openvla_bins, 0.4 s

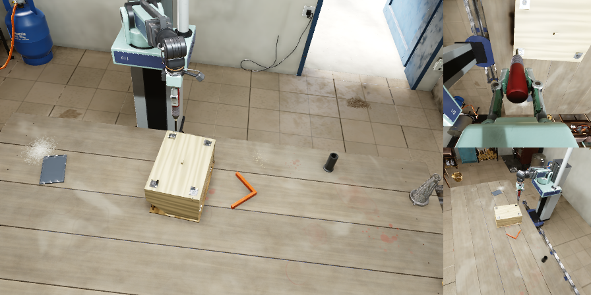R -175 -187 1446, -7 65 75, -8 75 -66, 31. Base. Camera 1339, 8 -65 -75

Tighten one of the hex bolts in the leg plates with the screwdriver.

128 131 131 128 128 128 57 128 128 128
